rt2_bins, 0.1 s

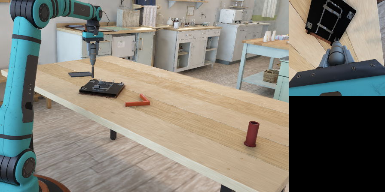R 702 313 961, 0 0 -100, -97 25 0, 37. Base. Camera -368 -1021 1297, 72 62 -32, 67 -74 7

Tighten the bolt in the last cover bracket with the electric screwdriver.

0 115 120 128 128 128 128 194 128 128 128
